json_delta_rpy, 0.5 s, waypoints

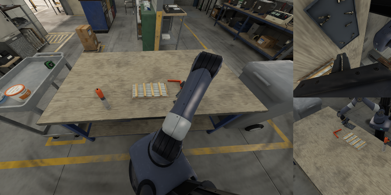R 351 -318 57, -5 64 -77, -87 35 34, 6. Base. Camera 8 121 688, 55 -25 -80, -42 -91 0

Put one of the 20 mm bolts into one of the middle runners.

{"arm": {"position": {"x": 54.6, "y": 66.4, "z": 19.5}, "rotation": {"roll": -26.1, "pitch": 23.5, "yaw": 1.3}, "grip": 0.00}, "base": {"forward": -0.1, "left": 0.0, "turn_left": 0.0}}
